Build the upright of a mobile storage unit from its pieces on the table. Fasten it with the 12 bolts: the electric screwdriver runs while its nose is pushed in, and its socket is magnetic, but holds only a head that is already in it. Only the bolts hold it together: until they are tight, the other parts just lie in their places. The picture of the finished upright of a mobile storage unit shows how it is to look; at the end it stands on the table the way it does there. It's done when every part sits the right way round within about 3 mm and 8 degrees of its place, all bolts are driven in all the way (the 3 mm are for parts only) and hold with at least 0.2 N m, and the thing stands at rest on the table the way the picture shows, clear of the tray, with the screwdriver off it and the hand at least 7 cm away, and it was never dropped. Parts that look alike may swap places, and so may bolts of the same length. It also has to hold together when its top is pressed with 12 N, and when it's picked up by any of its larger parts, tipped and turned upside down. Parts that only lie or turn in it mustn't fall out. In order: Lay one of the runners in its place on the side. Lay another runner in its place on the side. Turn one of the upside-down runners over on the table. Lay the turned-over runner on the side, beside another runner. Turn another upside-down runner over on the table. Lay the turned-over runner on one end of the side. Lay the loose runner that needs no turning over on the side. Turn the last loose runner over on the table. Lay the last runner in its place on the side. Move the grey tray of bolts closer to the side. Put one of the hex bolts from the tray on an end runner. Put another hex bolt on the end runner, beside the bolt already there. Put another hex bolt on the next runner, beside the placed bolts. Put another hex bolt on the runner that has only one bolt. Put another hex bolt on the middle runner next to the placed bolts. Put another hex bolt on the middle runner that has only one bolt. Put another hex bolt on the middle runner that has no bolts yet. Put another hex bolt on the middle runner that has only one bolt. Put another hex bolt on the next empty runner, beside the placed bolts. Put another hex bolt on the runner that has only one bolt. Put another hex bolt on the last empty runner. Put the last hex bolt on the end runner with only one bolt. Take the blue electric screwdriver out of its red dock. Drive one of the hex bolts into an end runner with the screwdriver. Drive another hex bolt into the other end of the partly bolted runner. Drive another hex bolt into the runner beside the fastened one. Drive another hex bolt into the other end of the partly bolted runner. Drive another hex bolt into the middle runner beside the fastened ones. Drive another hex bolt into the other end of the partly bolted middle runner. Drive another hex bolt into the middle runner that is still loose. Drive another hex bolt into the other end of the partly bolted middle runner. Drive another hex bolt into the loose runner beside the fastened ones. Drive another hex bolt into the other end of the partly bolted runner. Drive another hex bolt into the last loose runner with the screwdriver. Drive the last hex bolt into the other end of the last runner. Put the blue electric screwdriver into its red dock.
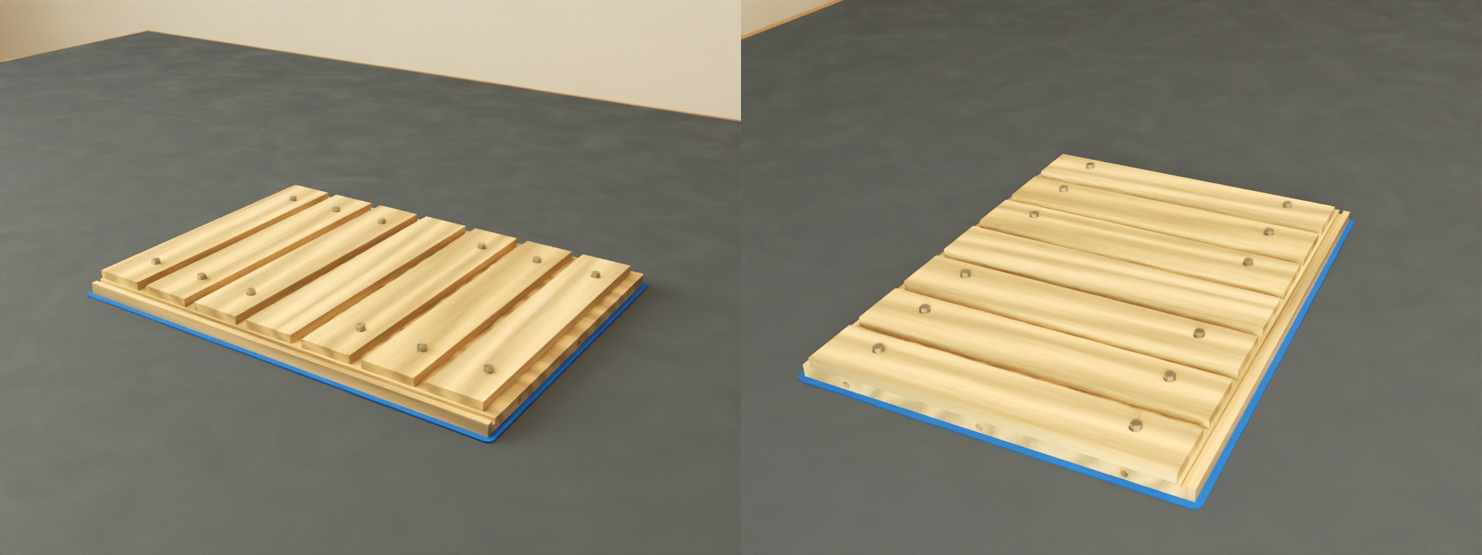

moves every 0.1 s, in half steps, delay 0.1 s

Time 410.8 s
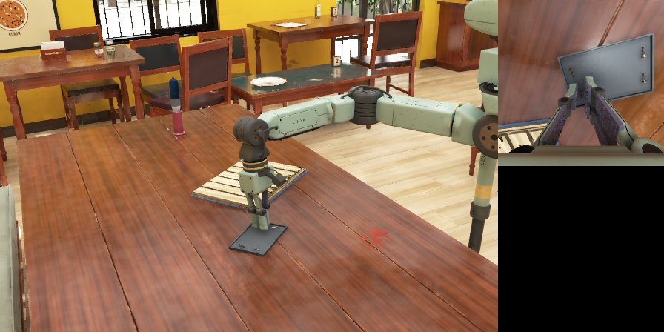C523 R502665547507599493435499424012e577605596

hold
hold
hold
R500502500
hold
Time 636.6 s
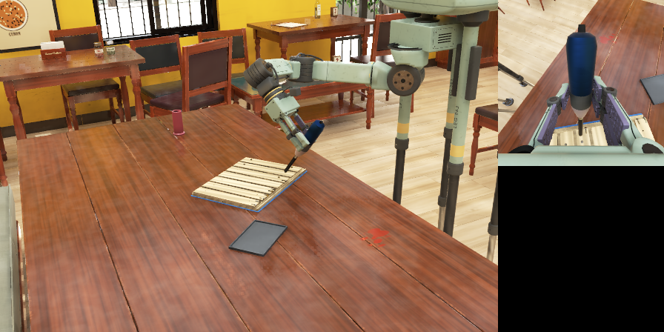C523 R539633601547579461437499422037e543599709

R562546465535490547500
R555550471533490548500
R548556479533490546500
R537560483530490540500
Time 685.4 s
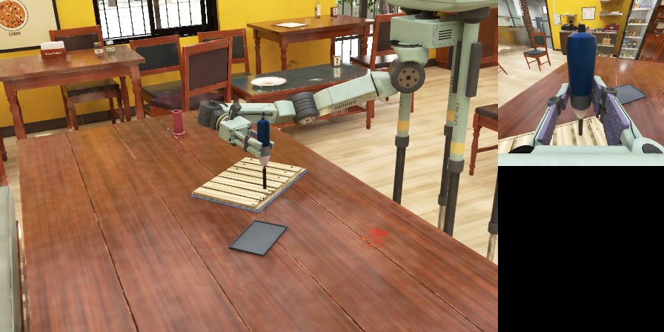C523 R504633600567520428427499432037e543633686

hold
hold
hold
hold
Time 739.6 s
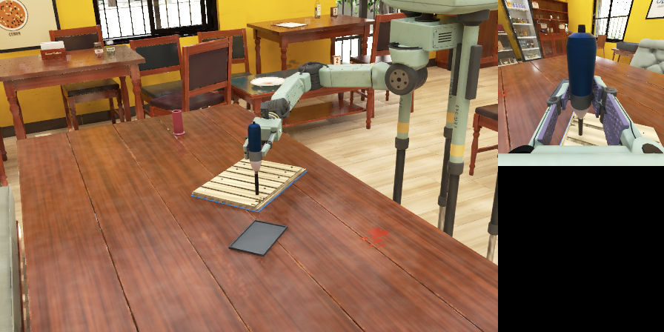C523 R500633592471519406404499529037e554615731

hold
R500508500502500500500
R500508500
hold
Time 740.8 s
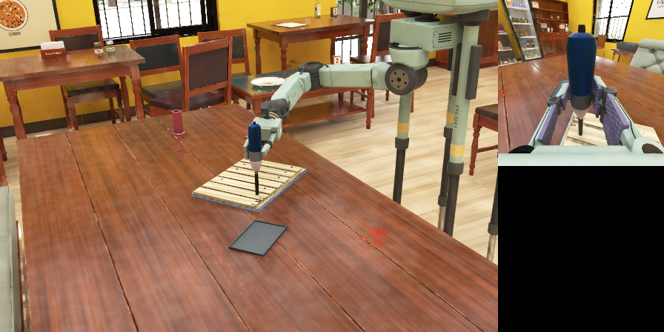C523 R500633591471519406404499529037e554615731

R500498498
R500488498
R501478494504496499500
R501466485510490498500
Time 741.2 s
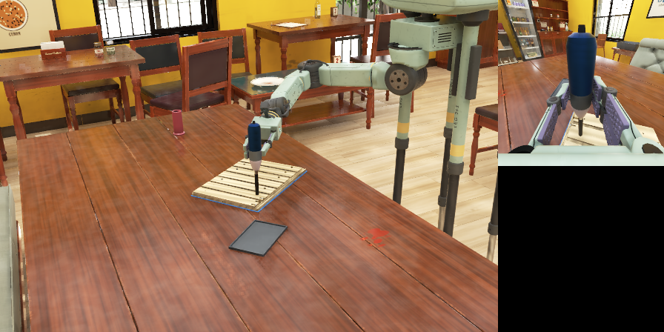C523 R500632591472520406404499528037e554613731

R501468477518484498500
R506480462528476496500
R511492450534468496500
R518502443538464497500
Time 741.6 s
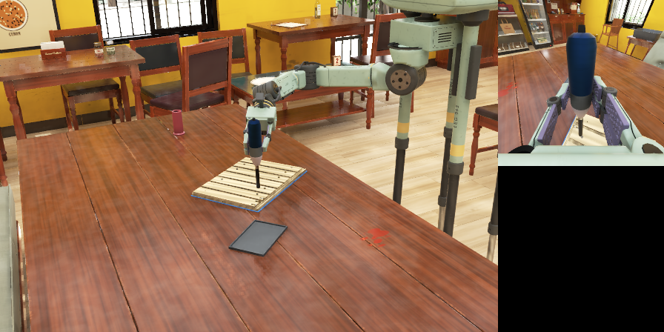C523 R501627583491540409400498510037e547612719

R524510443541462501500
R533514445542462505500
R539518448543462507500
R546522451543462511500
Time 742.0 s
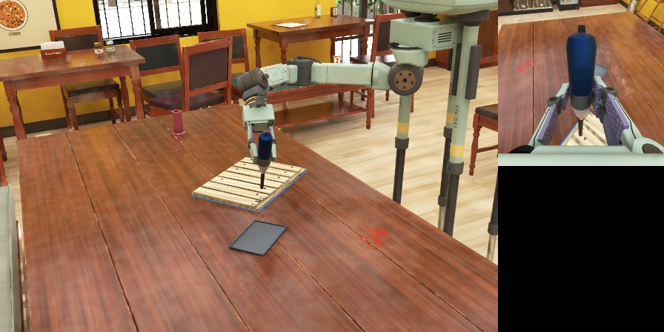C523 R508630571514568428402498479037e540601695

R550526458542462513500
R554528465541462517500
R557532473539462520500
R559536480538462522500
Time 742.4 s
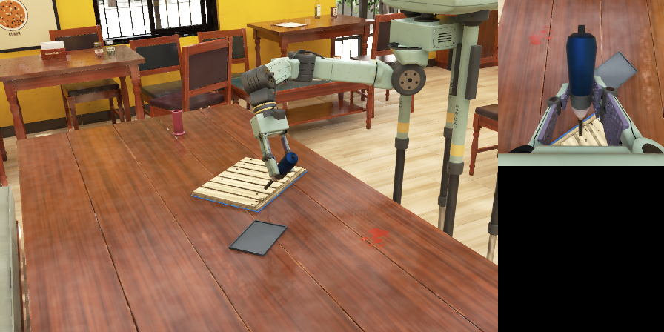C523 R519637563521588458413498451037e540591672

R561542490537460527500
R559544499535460529500
R557546506531464528500
R550552511529466528500
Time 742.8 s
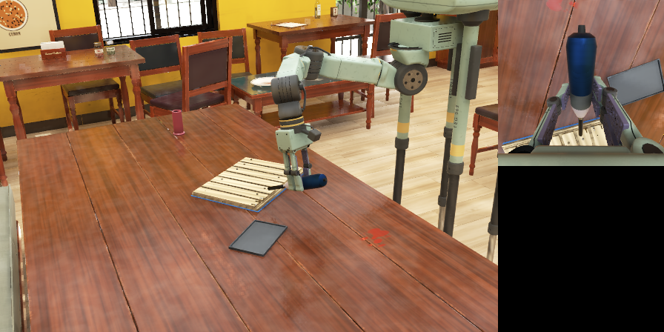C523 R532647562509599488432498427037e544586658

R538552514525470527500
R528550514519476522500
R517538511512484516500
R508522506506492509500
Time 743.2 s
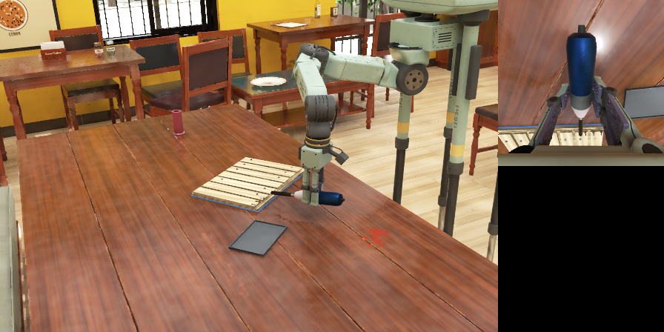C523 R538658564493600504446499416037e546585652

R505510503503496503500
hold
hold
R500498500
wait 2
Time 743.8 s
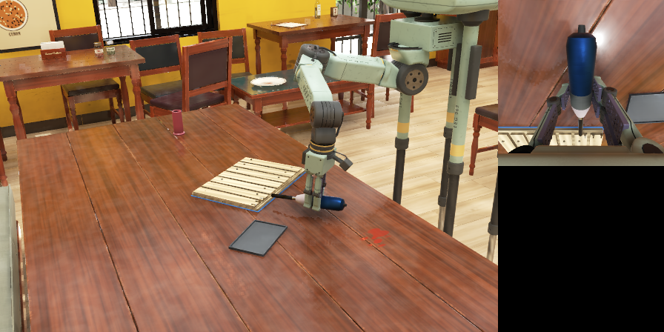C523 R539660565491599505448499415037e546585651

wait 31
R498498498
R493498497
R489500496
R485504495
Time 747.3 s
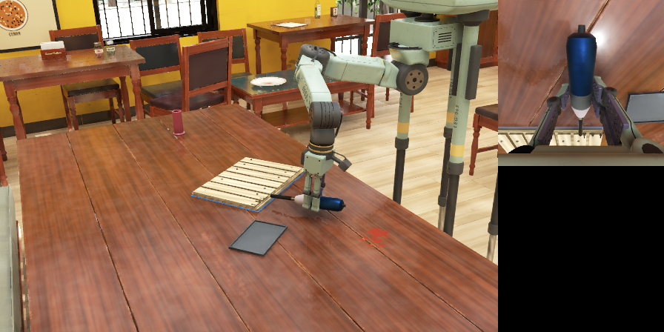C523 R538660564491599505448499415037e546585651

R485504497
R487502499
R490500502
R491498504
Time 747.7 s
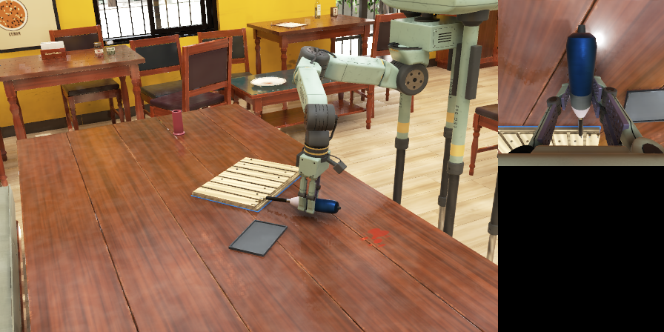C523 R535662564491599505448499415037e546587650

R491498504
R493498504
R495498503
hold
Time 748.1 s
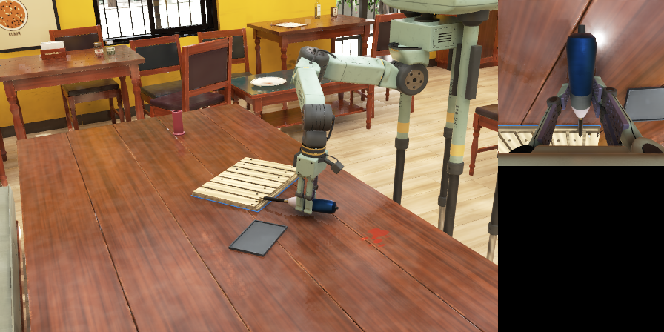C523 R534662564491600505448499415037e545587651

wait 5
R494500501
R497500503
R499500506
R497500505
R494500501
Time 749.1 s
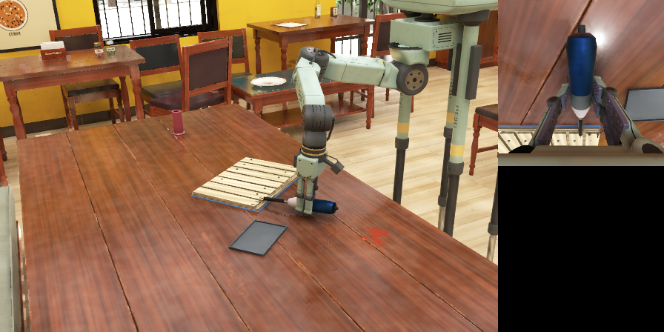C523 R534662565491600504448499414037e545587651

R496500501
R497500505
hold
R495498503
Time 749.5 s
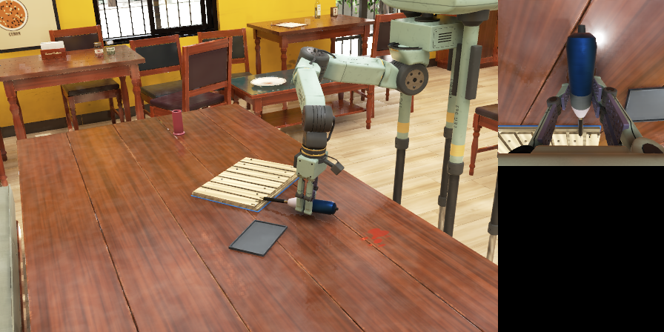C523 R534662565491599505448499414037e545587651

R493500504
hold
R491500506
R491500506
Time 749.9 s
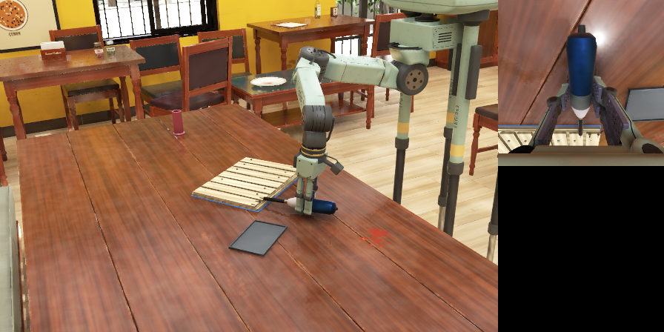C523 R533662565491599505448499414037e545587651

R491500506
hold
R491502506
hold
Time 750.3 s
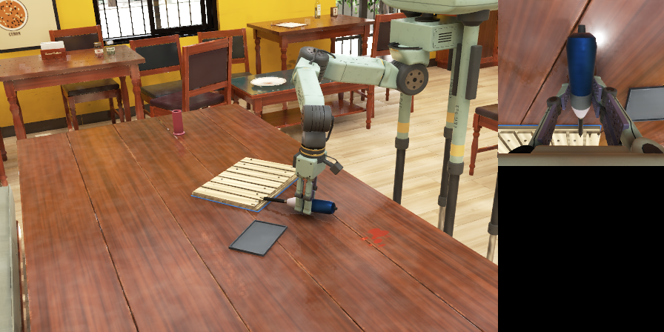C523 R533663565491599505448499414037e545587651

hold
hold
hold
hold
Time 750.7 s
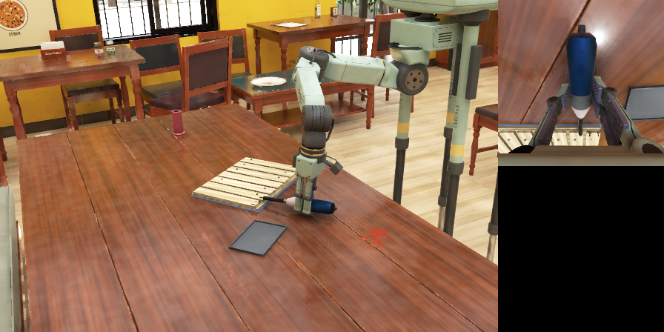C523 R533663565490599505448499414037e545587651

R493500504
hold
R497498503
R498494500
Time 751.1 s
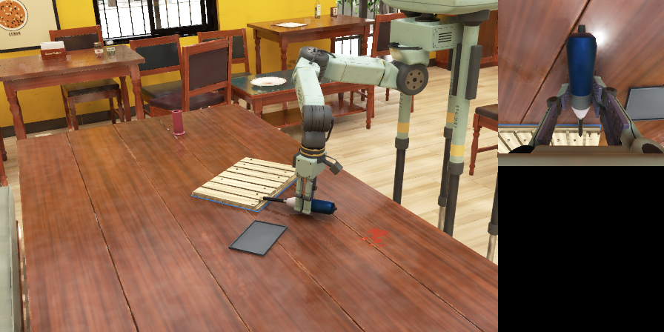C523 R533663565491599505448499415037e545587651

R499480494497504497500
R493462489494512491500
R480444484486520485500
R463434480481530478500
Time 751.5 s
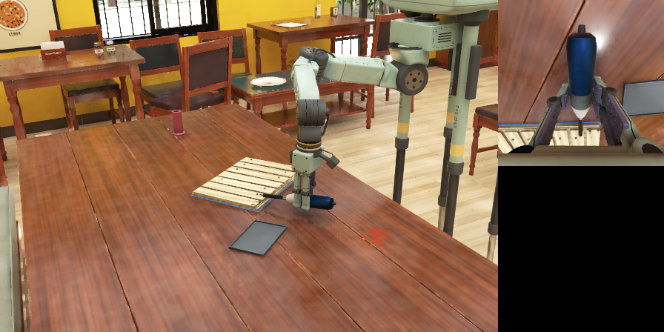C523 R531655563498600500441499419037e545586652

R440436487478538474500
R420446498474544475500
R410456508473546480500
R405460515474546483500
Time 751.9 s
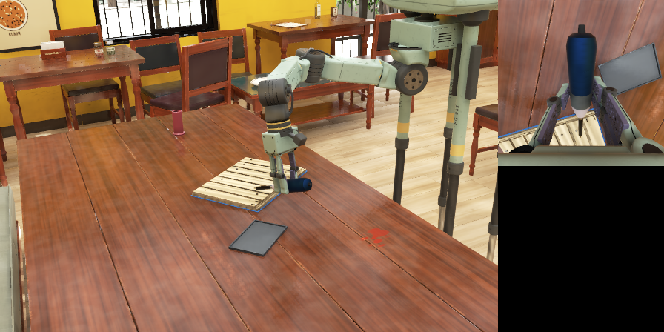C523 R515644562514597479418499442037e543589657

R405462524472546486500
R407466531469546489500
R405468542467546491500
R408472547468546493500
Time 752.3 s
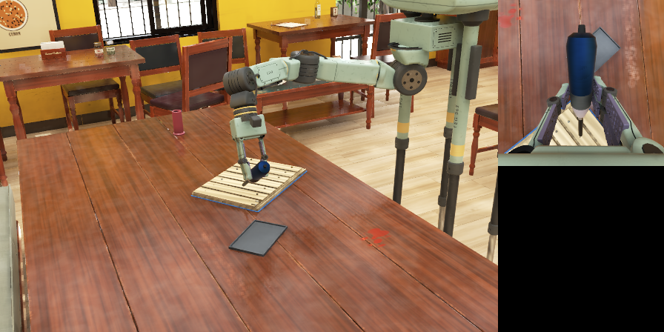C523 R494637569511588453403498474037e540592670

R413474552466546495500
R415472560465548498500
R419470568466548502500
R426474570466548504500e513510604
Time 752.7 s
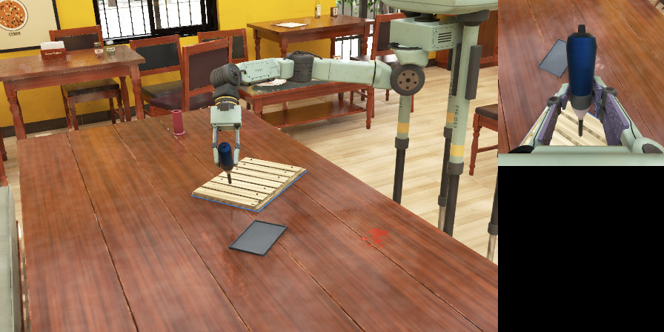C523 R475631581492573432401498511037e539597691

R430478573465548508500
R439482573466548512500
R457486565470540513500
R473494551476530512500
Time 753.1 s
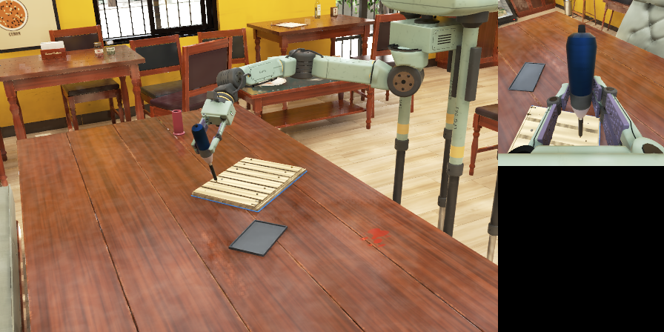C523 R462628597461552424410498544037e544598712

R487500534483518508500
R498504519491508504500
R502502508496504501500
hold
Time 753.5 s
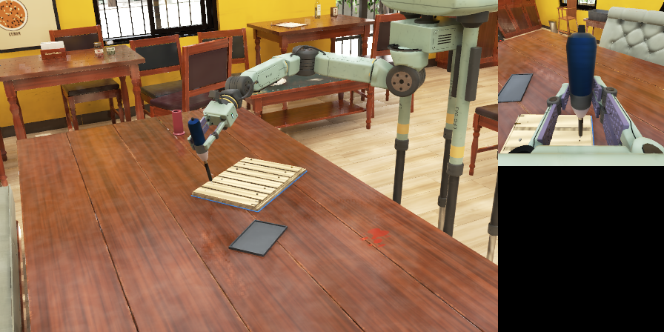C523 R460628602453544424415499552037e547597718

hold
hold
hold
R500498500
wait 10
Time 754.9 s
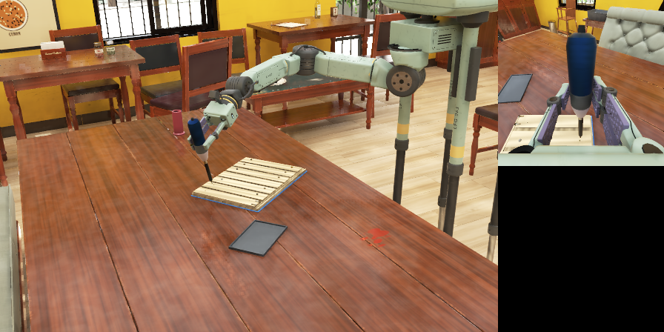C523 R460628602453544424415499553037e547597718

hold
hold
hold
hold
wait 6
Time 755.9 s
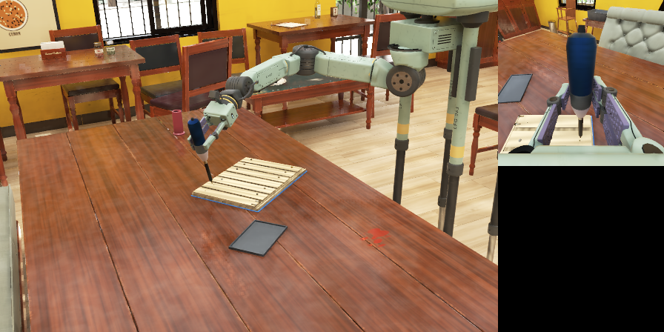C523 R460628602453544424415499553037e547597718

hold
hold
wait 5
R502498502
R507498503498500502500
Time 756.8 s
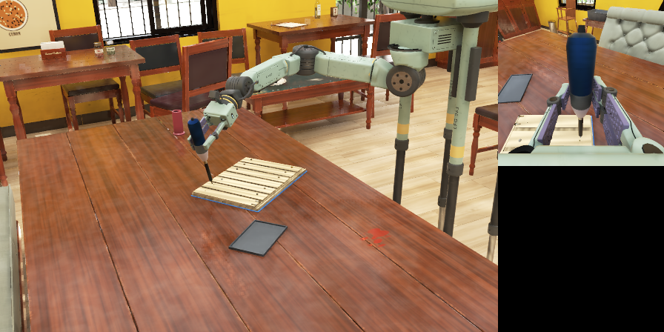C523 R460628602453544424415499553037e547597718

R509500504
R508502506
R504504507
R504506507
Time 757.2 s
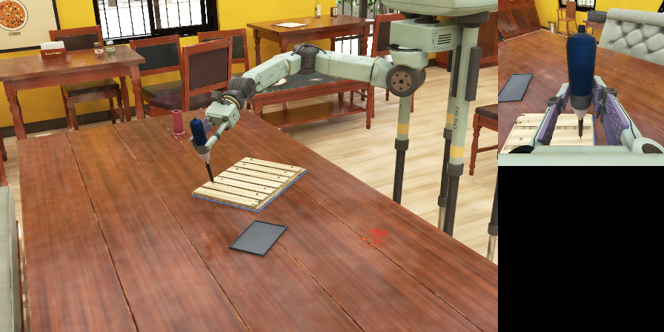C523 R461629602452544424415499553037e548596719

R503504505
R502502502
R500502502
hold
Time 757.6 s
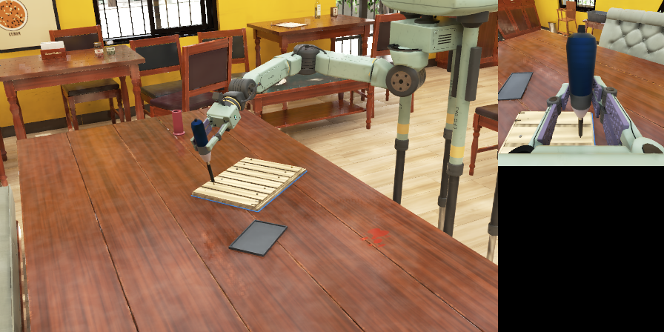C523 R462630603452543424415499552037e548597720

hold
R498502502
R498502500
R502500498
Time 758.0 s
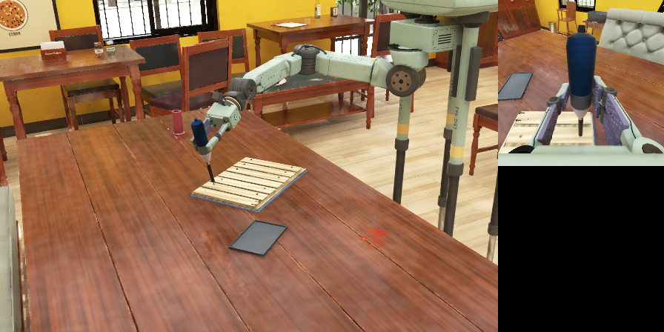C523 R462630603452543423415499553037e548597720

hold
R500498500
R498498500
R500498498
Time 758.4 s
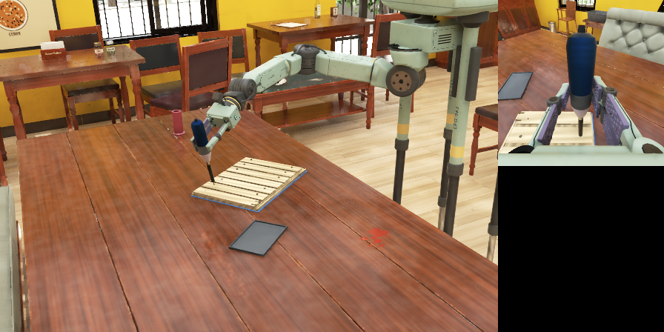C523 R462630603452544424415499553037e548597720

R501498496
R499498496
R498496500498500500500
R500494502496500501500
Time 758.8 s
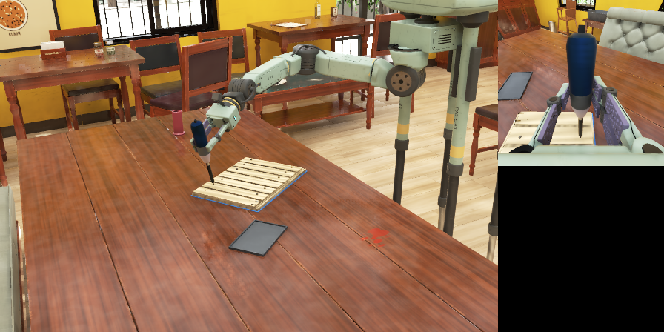C523 R462630603452544424415499552037e548597719

R503496505493500504500
R509498512487500507500
R513500520484500510500
R514498524482500510500
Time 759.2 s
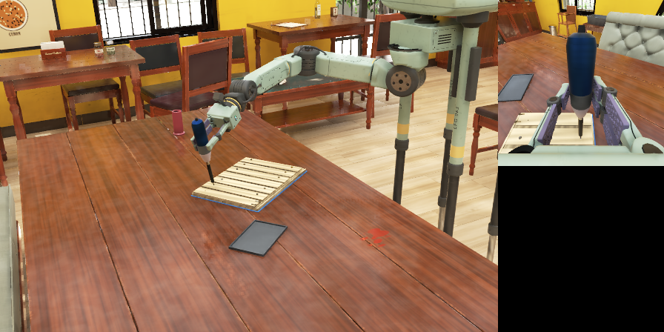C523 R463630605451538421415499553037e550600724

R513498522484498510500
R515500521484498510500
R513502520484500510500
R510502516487500507500
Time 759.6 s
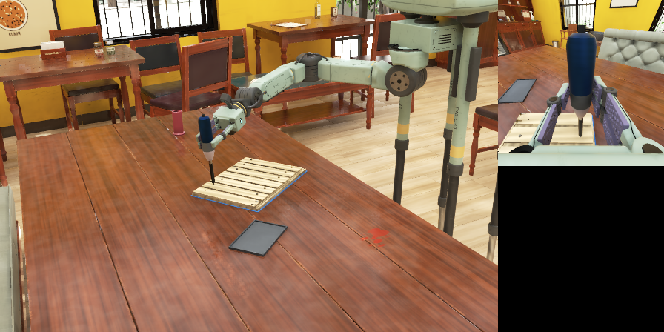C523 R466630610449524417415499552037e554610731

R508502508493500504500
R505500503
hold
R500498500500500500500
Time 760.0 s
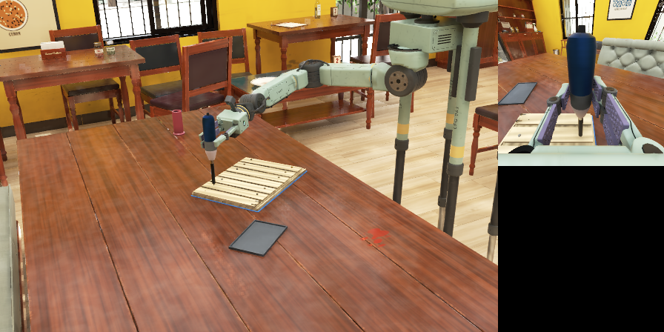C523 R467631611448519416415499552037e555613733

hold
hold
hold
R500502500
R500504500
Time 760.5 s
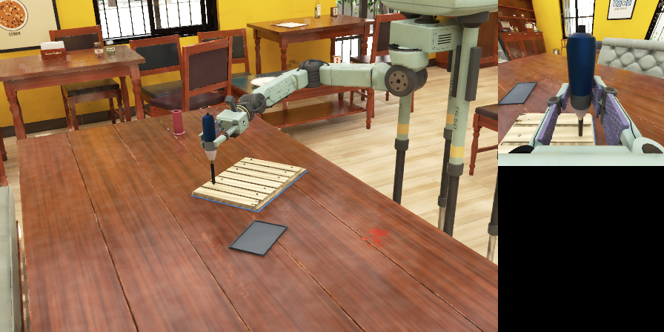C523 R467631611448519417415499553037e555613733

R500506500
R500508500
R500510500
R500510500
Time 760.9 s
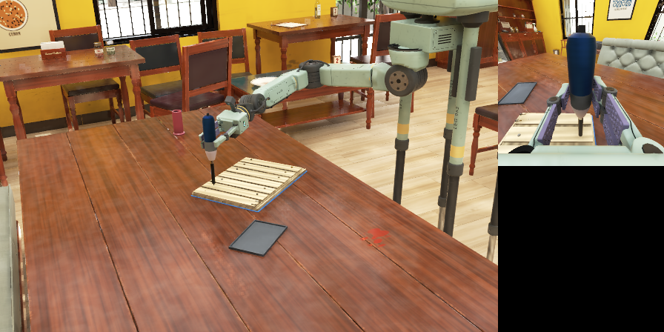C523 R467631611448519416415499553037e555614733

R500510500
hold
hold
hold
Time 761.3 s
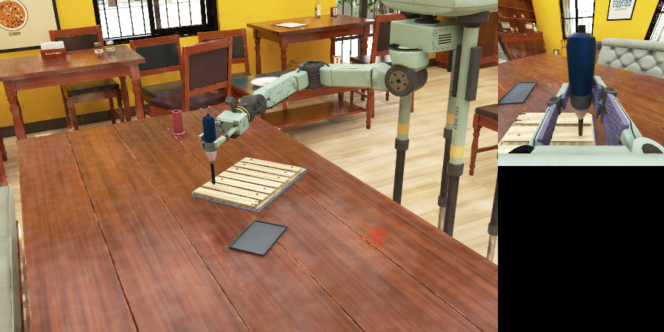C523 R467632611448518416415499553037e555614733

R500510500
hold
hold
R500510498
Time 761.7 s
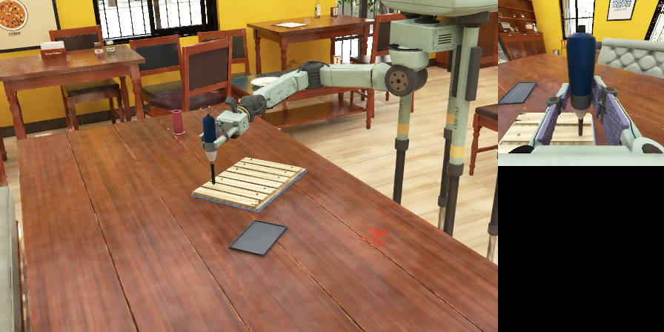C523 R467632612448518416415499553037e555615733

hold
R500510500
R500510500
hold
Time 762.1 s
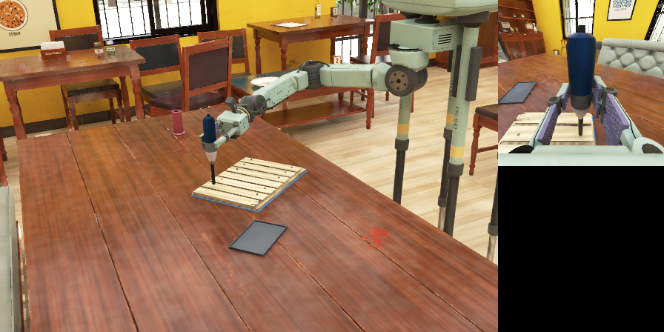C523 R467632612448518416415499553037e555615733

hold
R500510500
R500512500
hold
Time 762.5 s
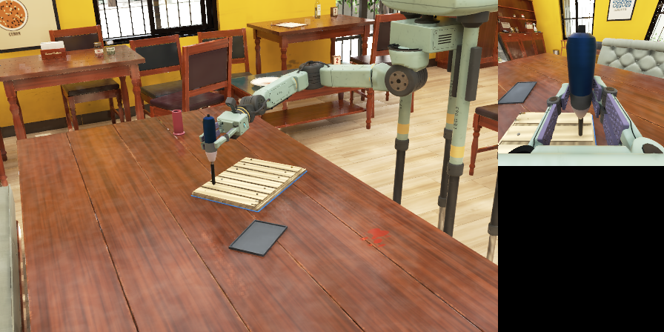C523 R467632612448518416415499553037e555615733

hold
hold
R500510498
hold
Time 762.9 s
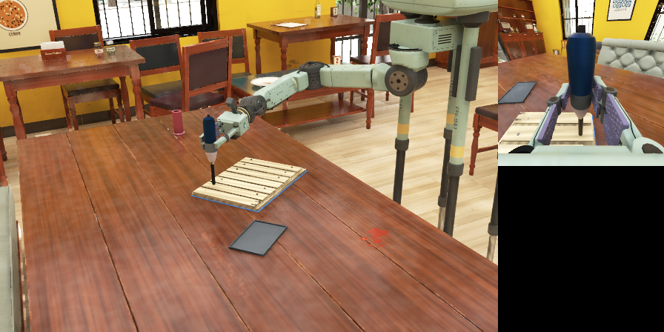C523 R467632612448518416415499553037e555615733

hold
R500512500
hold
hold
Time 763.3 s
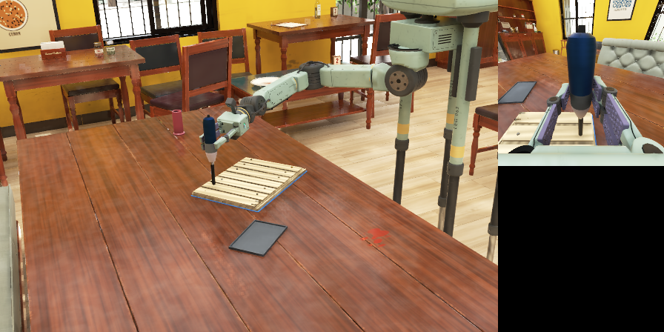C523 R467633612448518416415499553037e555615733

hold
hold
R500510498
hold
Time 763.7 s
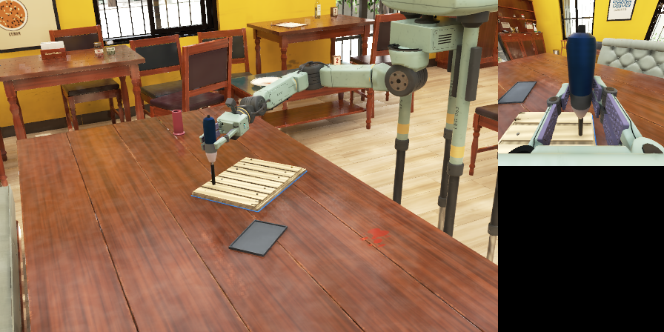C523 R467633612448518416415499553037e555615733

hold
R500510498
hold
hold
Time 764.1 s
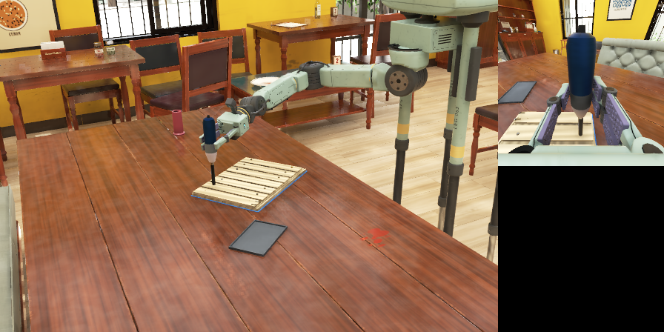C523 R467633611448518417415499553037e555615733

hold
hold
hold
hold
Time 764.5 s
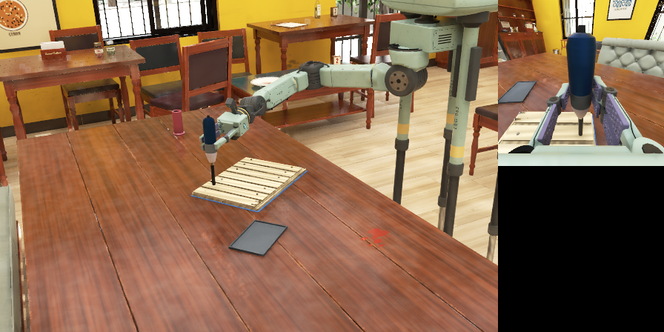C523 R467633611448518417415499553037e555615733

hold
hold
hold
hold
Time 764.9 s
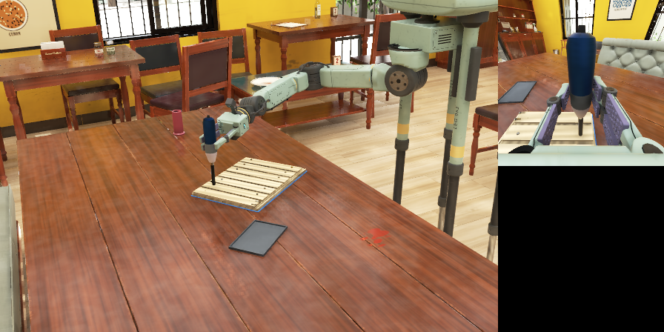C523 R467633612448518416415499553037e555615733

hold
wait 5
R500506498
R500504498
R502496498
